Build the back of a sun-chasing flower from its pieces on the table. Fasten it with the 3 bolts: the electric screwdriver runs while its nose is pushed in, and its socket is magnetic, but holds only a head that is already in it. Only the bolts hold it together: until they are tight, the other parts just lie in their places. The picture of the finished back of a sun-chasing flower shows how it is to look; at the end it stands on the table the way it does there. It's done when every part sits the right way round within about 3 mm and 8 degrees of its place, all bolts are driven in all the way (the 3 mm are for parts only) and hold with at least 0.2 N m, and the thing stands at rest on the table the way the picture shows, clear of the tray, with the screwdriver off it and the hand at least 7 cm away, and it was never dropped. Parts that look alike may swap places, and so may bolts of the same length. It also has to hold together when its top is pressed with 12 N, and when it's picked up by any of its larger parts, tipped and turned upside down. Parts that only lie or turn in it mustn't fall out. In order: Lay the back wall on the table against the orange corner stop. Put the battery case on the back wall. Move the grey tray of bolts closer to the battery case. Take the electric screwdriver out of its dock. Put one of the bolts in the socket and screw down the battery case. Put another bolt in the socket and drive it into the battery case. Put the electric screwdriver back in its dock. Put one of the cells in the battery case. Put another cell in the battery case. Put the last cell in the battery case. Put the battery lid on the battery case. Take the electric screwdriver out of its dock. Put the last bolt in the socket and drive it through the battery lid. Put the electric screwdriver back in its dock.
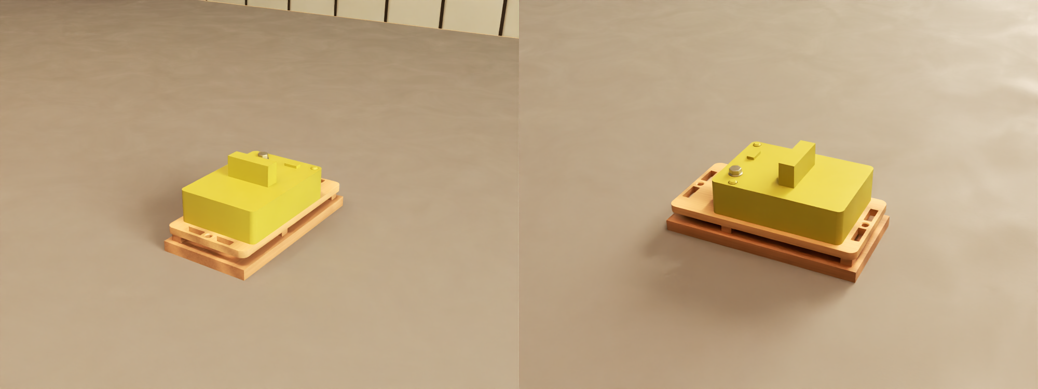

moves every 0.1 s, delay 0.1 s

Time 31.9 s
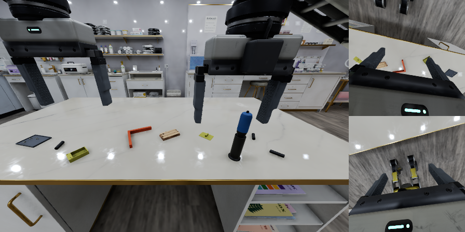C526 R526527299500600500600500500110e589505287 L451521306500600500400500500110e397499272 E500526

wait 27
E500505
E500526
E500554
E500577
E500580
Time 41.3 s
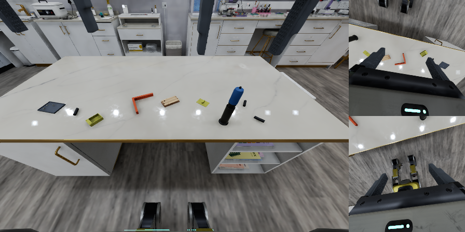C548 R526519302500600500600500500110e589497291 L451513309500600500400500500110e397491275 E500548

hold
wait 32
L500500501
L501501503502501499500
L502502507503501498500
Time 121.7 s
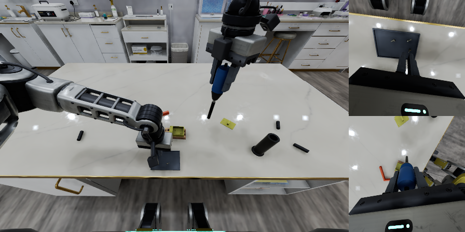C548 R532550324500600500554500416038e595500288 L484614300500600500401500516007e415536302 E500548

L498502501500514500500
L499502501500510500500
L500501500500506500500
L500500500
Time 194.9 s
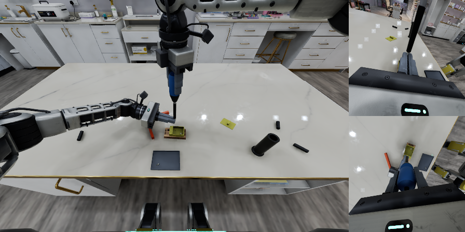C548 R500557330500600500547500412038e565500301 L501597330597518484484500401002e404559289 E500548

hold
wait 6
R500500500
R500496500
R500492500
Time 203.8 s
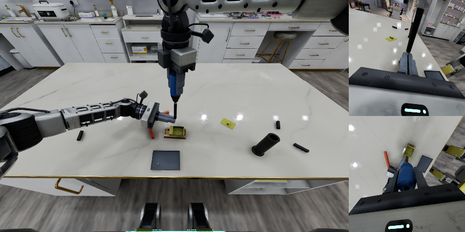C548 R500557330500600500554500416038e566500301 L501596330597518484484500401002e404558289 E500548

hold
L500500500500500500540
L500500500500500500540
L500500500500500500540
L500500500500500500522
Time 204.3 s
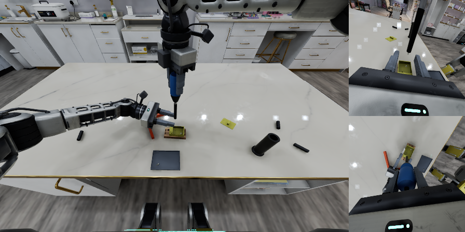C548 R500557330500600500554500416038e566500301 L501596330597518484484500401042e404558289 E500548

hold
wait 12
R500500500501499500500 L500502499500499502500
R500501500501496500500 L499505499501498505500
R500503500500491500500 L498509498501498509500
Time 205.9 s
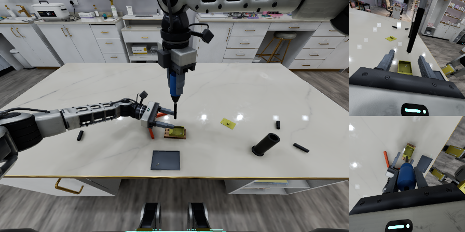C548 R500558330500600500554500416038e566500301 L501597330597519485484500401064e403558289 E500548

R500505500500486500500 L498515497502497513500
R501507500500484500500 L498520496502496517500
R501508499500483500500 L498520496502495518500
R500508500500482500500 L497519498502496515500
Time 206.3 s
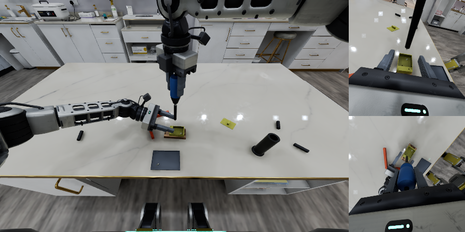C548 R501560330500600500568500427038e567503301 L500603329592537489489500401064e401553290 E500548

R500508500500482500500 L498518499501498508500
R500508500500482500500 L499517499500499503500
R500507499500482500500 L500513499
R499507499500482500500 L500508499
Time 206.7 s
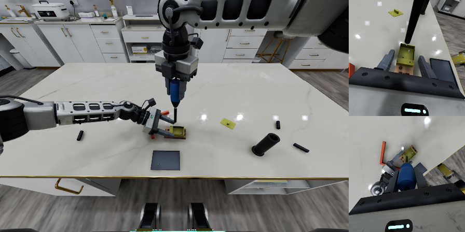C548 R501564330500600501585500448038e568506303 L499611328587549494493500400064e402550291 E500548

R499508499500482500500e499503502 L500504500
R499508499500482500500
R500508499500483500500
R501508500500483500500
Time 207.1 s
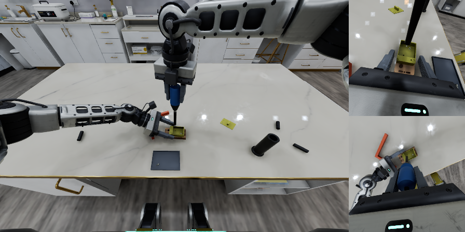C548 R500568330500600500596500473038e568509303 L499614328587550494493500400064e403552291 E500548

R501507500500482500500
R500507499500482500500
R500508500500482500500
R500508501500482500500
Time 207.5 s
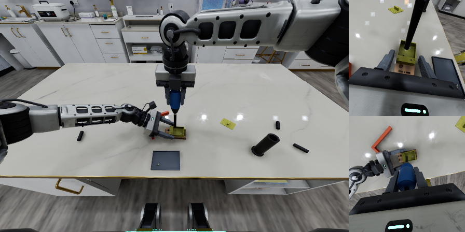C548 R500572330500600500600500499038e568512304 L499614328587550494493500400064e403552291 E500548

R500507500500483500500
R500506500500485500500
R500504500500488500500
R500502500500492500500
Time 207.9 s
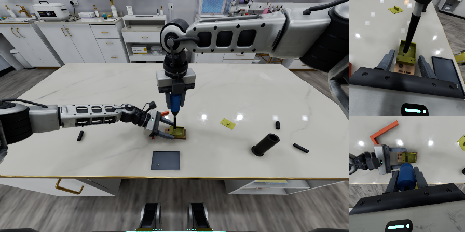C548 R500576330500600500597500524038e568515305 L499614328587550494493500400064e403552291 E500548

hold
hold
R500499500 L500500500500500500460
L500500500500500500460
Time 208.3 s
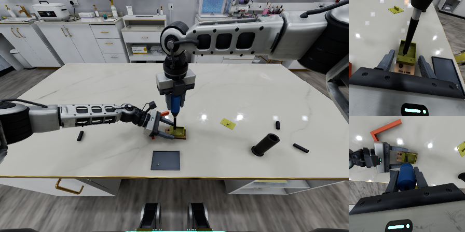C548 R500576330500600500595500531038e568515305 L499614328587550494493500400064e403552291 E500548

L500500500500500500460
L500500499500500500490
L500500500500500500490
L500501500500500500490
L500503500
L500504500
L500506500
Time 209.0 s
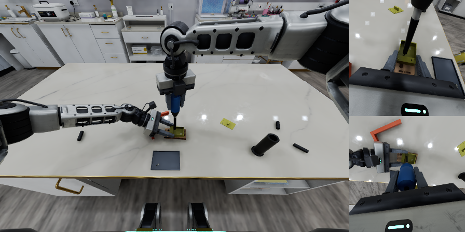C548 R500576330500600500595500531038e568515305 L499614328587550494493500400046e403552291 E500548

hold
hold
hold
hold
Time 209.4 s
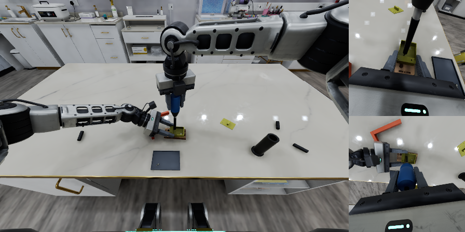C548 R500576330500600500595500531038e568515305 L499614329587549494493500400046e403552291 E500548

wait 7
R500501501
R501503501
R501503501
R501502501
hold
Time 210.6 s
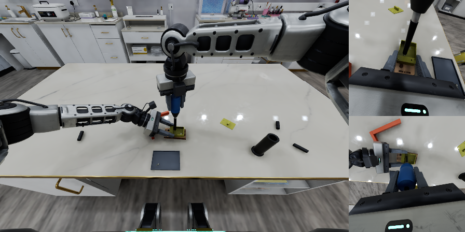C548 R501577330500600500595500531038e568516305 L499614329587549494493500400046e403552291 E500548

R500501500
R500501500
hold
R500501501
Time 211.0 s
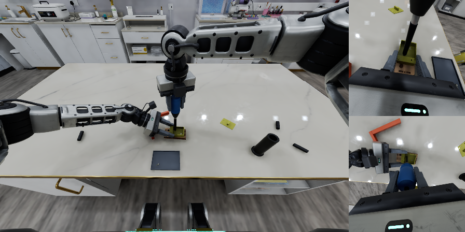C548 R501578330500600500595500531038e568516305 L499614329587549494493500400046e403552291 E500548

R500501500
R500501500
hold
hold
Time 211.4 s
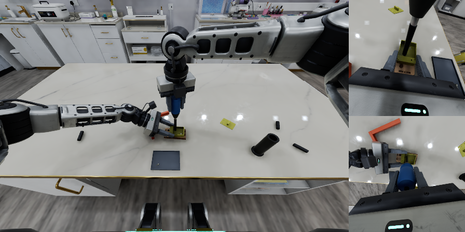C548 R501579330500600500595500531038e569516305 L499614329587549494493500400046e403552291 E500548

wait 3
R500501501
R500502501
R500503501
hold
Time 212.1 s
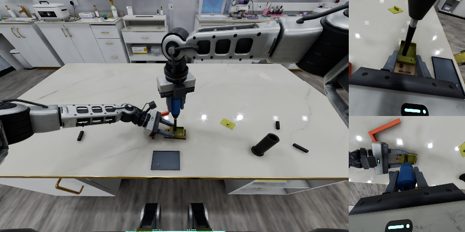C548 R501579330500600500595500531038e569517306 L499614329587549494493500400046e403552291 E500548

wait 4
R500502500
hold
hold
R500502501
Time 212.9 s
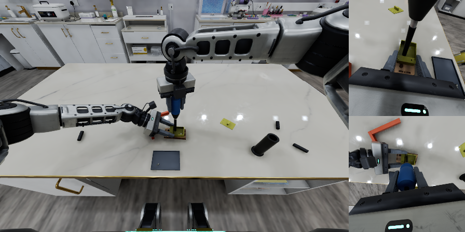C548 R501579330500600500595500531038e568517306 L499614329587549494493500400046e403552291 E500548

R500503501
hold
hold
R500503501
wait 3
R501504500
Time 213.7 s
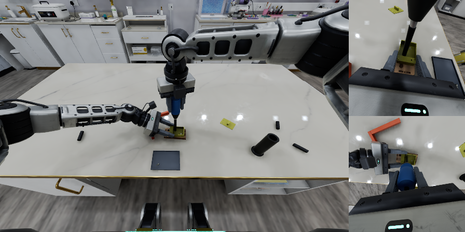C548 R501580330500600500595500531038e568517306 L499614329587549494493500400046e403552291 E500548

hold
hold
hold
R500504500
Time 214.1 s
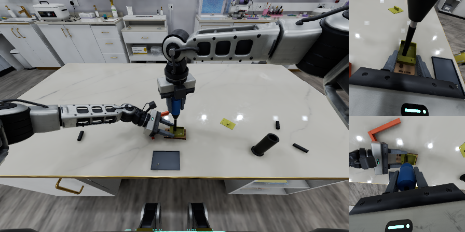C548 R501580330499600500595500531038e569517306 L499614329587549494493500400046e403552291 E500548

L500506500
hold
R500504500
R500504501
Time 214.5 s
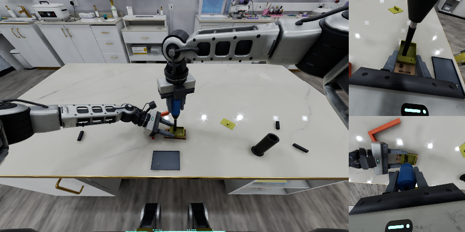C548 R501580330500600501595500531038e569517306 L499614329587549494493500400046e403552291 E500548

hold
R500504501
R500505500
hold
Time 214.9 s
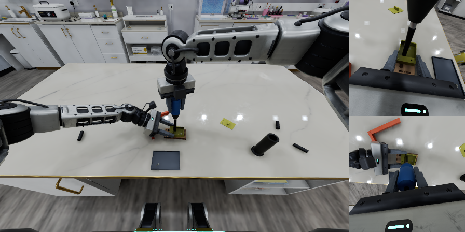C548 R501580330500600500595500531038e568517306 L499614329587549494493500400046e403552292 E500548

hold
hold
hold
R500504500
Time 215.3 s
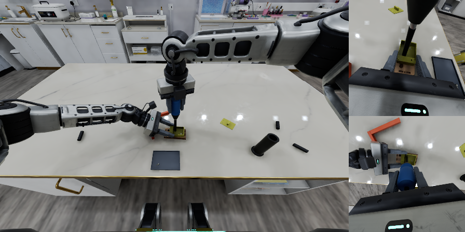C548 R501581330500600500595500531038e568517306 L499614329587549494493500400046e403552292 E500548

hold
hold
hold
hold
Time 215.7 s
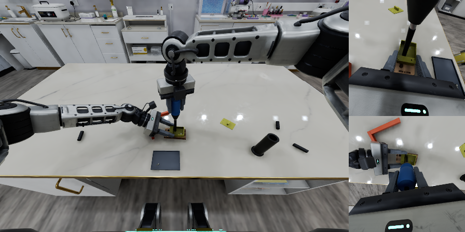C548 R501581330500600501595500531038e568518306 L499614329587549494493500400046e403552291 E500548

hold
hold
hold
hold
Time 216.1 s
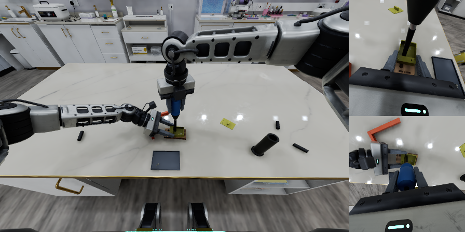C548 R501581330500600501595500531038e568518306 L499614329587549494493500400046e403552291 E500548

hold
hold
hold
hold
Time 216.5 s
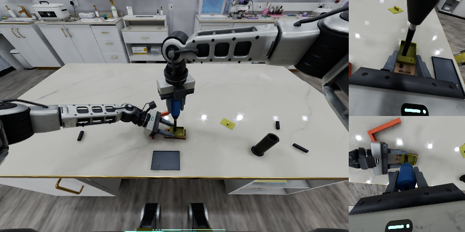C548 R501581330500600501595500532038e568518306 L499614329587549494493500400046e403552291 E500548

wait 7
R500502500
R500499500
R500495500
R500492500
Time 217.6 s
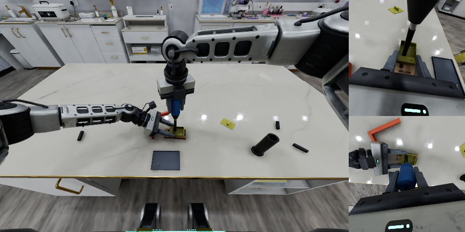C548 R501580330500600501595500531038e568517306 L499614329587549494493500400046e403552291 E500548

R500487500
R501483500
R501482501 L500505500
R501483501e499488497 L500503500
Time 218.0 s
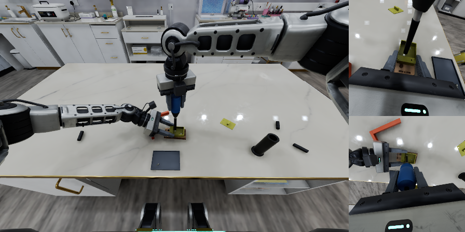C548 R501576330500600500595500531038e569515305 L499614329587549494493500400046e403552291 E500548

R500486500 L500502500500500501516
L500501500
R500497500
hold
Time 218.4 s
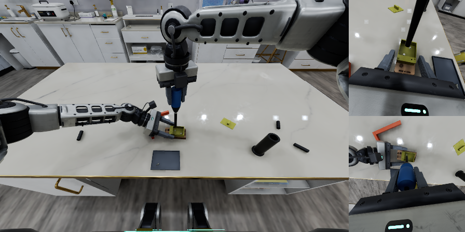C548 R501570330500600500595500531038e569511304 L499613328586550493493500400062e403552291 E500548

hold
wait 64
R500496500 L498498500
R500491500 L494494501e496493500
R501483500 L489489501501500502500
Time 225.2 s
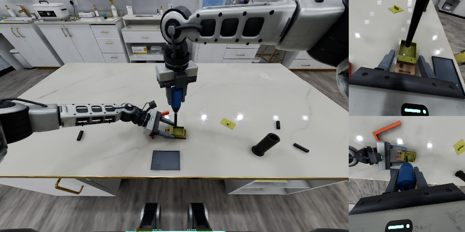C548 R501570330500600500595500531038e569511304 L499613328586550494493500400062e403552291 E500548

R504473499500501500500 L483484501501500506500
R515470496500503500500 L480482501501500511500
R533478492500506500500 L482485501501500515500
R547489489500508500500 L483489501501500518500
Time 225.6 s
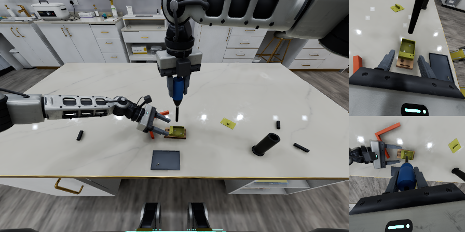C548 R504560329500600500596500529038e571507302 L493607329582557494493501400062e399541291 E500548

R551494487500509500500e547496481 L483491501501500519500
R550495485500510499500 L476492502501499519500
R550494485500510499500 L465493501501498518500e497468495
R550496486499510500500 L456496499500498516500e484484485
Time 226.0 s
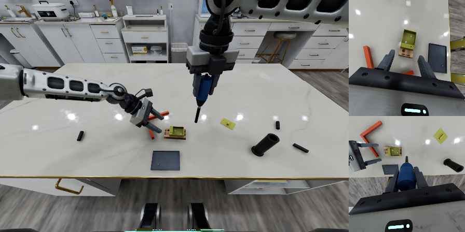C548 R524557324500600501599500516038e591506294 L484603330564577496494501400062e401523293 E500548

R549496487499509500500 L449498497500497512500e474499477
R550498486500509499500 L446500497500496508500e468509471
R551497486500509499500 L446501498500496506500
R552496486500510500500 L447504498500496504500e473513470
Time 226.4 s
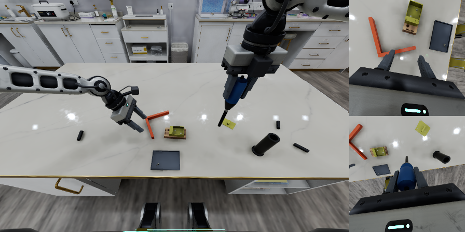C548 R546555318500600501600500502038e608509281 L463601329549587500498500400062e391521284 E500548

R552496487499510500500 L447504498500496503500
R551495487499509499500 L446505498500495503504
R550495488500509499500 L447505499500495503500
R548496488500509500500 L448505500499496503500
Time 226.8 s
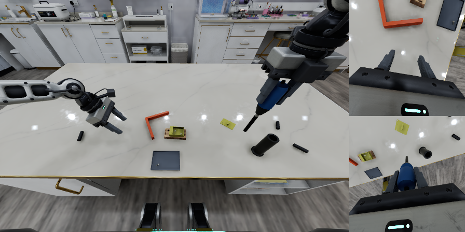C548 R568555312500600500599500488038e621515265 L440604328544590503505501400066e380525271 E500548

R544497489500508500500 L448506500499496503500
R535497491500506499500 L447506500500495503500
R523497494500504499500 L446506498500495503500
R512498497500503500500 L446505498499496503500
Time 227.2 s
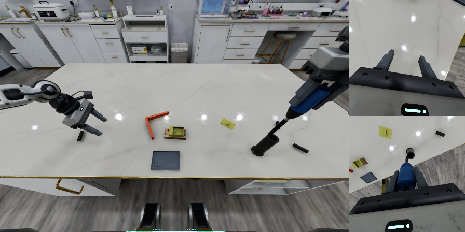C548 R586554307500600500597500477038e627521251 L417606328540592505512500401066e375528262 E500548

R505499499 L447504498499496503500
L450504499500495503500
L455504499500496503500
L464504499499497502500
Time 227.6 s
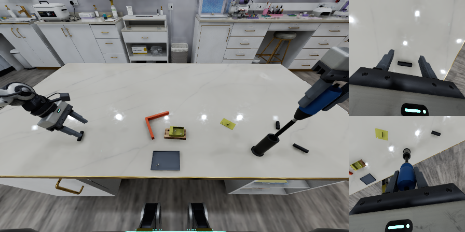C548 R590553306500600500597500474038e628522249 L395608327536593507518500402066e373530256 E500548

L475502500500498502500
L486501500
L494500499
hold
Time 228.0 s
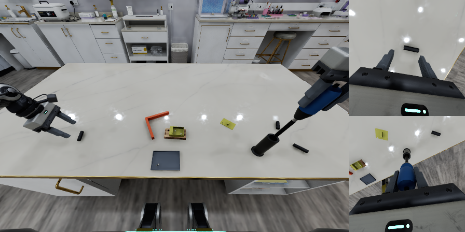C548 R590553306500600500597500474038e628522249 L383609327533594508521501402066e373531256 E500548

L500500500
hold
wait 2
R500501500
R499505499
